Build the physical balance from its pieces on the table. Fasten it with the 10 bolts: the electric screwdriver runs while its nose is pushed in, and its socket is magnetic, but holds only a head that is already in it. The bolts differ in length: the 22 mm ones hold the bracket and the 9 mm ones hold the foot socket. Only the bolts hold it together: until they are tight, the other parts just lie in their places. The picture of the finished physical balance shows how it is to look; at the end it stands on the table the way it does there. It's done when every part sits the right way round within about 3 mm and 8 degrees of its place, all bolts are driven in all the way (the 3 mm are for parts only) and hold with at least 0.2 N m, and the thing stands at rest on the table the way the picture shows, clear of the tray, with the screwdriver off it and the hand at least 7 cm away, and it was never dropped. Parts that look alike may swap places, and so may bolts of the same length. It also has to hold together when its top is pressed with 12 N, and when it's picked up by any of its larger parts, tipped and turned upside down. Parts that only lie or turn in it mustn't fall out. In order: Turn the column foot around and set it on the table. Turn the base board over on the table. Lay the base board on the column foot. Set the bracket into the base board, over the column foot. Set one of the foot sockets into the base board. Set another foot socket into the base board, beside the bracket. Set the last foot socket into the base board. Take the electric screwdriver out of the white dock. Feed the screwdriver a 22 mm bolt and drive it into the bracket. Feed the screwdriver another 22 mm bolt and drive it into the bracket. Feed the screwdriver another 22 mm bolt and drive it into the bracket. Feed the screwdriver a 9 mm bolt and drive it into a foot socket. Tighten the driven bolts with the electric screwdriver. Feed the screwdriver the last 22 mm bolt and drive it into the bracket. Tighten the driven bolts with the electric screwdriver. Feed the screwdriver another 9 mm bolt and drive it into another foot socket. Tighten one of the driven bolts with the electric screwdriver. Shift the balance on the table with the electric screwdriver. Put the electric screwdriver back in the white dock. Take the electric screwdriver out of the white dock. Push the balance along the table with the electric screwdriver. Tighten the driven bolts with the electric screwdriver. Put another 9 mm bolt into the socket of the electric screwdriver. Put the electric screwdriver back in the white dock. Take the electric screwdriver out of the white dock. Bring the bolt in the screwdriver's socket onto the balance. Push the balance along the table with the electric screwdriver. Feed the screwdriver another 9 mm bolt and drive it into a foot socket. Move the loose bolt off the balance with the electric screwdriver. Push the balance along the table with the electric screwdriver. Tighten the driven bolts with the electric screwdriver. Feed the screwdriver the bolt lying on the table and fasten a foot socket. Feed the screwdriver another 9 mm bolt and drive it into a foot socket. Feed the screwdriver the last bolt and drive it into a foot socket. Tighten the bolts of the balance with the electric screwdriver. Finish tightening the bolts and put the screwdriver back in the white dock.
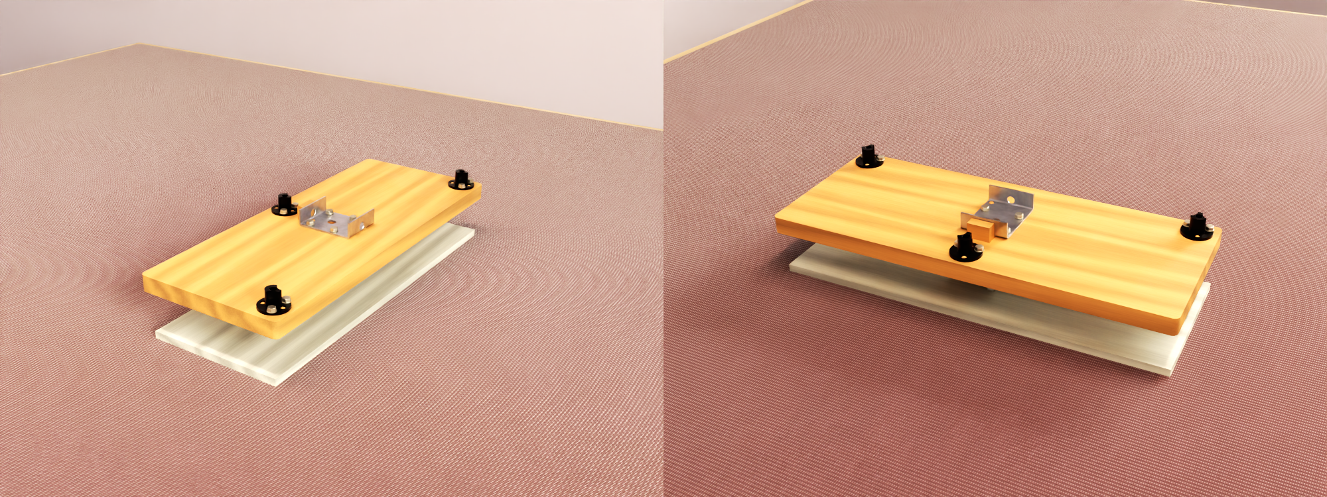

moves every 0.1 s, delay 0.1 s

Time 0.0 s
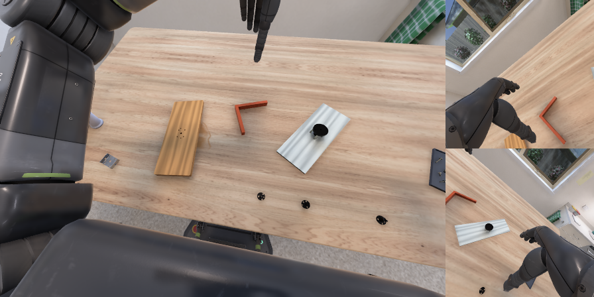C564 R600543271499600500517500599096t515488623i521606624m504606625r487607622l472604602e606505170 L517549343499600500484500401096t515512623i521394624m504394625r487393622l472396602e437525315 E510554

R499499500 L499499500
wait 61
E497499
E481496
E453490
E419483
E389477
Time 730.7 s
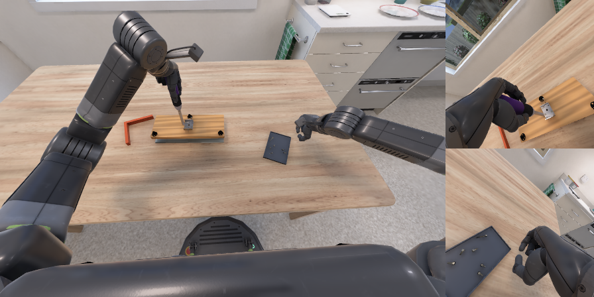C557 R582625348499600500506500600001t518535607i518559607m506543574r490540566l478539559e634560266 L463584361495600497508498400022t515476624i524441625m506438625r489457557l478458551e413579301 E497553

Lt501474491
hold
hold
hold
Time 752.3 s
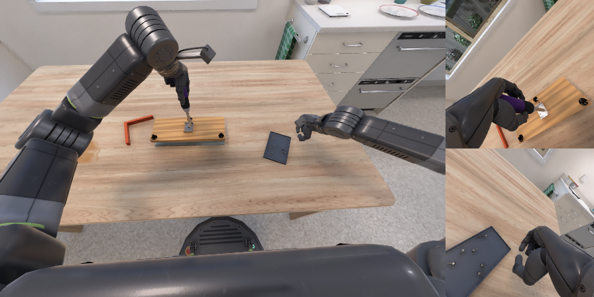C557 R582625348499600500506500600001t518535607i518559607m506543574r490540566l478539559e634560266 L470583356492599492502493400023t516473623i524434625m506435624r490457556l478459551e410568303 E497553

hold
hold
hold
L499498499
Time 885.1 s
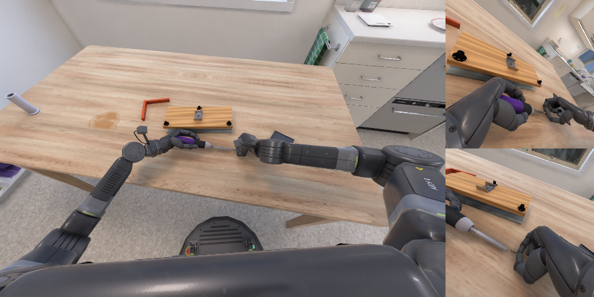C558 R519638337462592501501499600000t518539606i519552608m506544570r490541562l479540557e612581290 L475624338595529492497481402022t514474624i523439625m506435625r489457557l478459551e401613244 E497553

Rm500500501
hold
Rr500500501
hold
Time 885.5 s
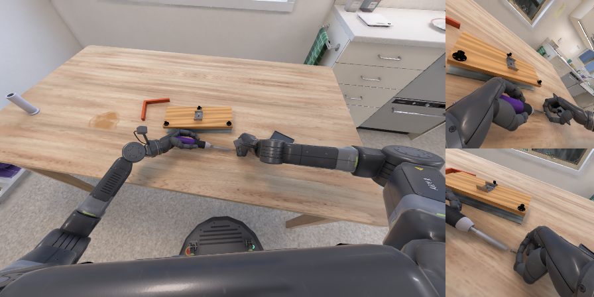C558 R519638337462592501501499600000t518539606i519552608m507543571r490541562l479540557e612581290 L475624338595529492497481402022t514473624i523438625m506435625r489457557l478459551e401613244 E497553

hold
Lm500511495
hold
hold
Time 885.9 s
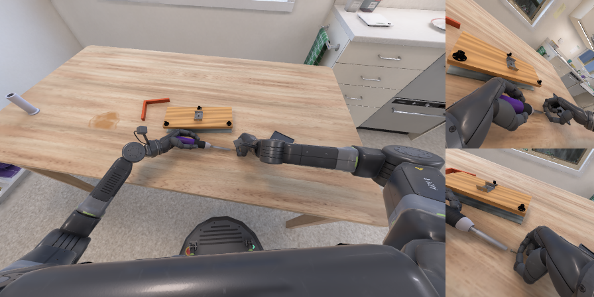C558 R519638337462592501501499600000t518539606i519552608m507543571r490541563l479540557e612581290 L475624337595529492497481402022t514473624i523438625m506435625r489457557l478459551e401613244 E497553

hold
hold
R500500499
hold
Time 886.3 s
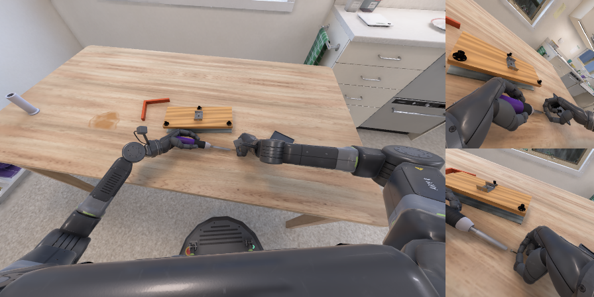C558 R519638337462592501501499600000t518539606i519552608m507543571r490541563l479540557e612581290 L475624337595529492497481402022t514473624i523439625m506435624r489457557l478459551e401613244 E497553

R500499499
hold
hold
hold
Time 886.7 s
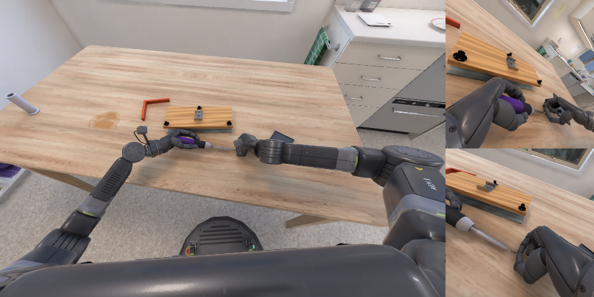C558 R519638337462592501501499600000t518539606i519552608m507543571r490541563l479540557e612581290 L475624337595529492497481402022t514473624i523439625m506435624r489457557l478459551e401613244 E497553

hold
hold
hold
hold
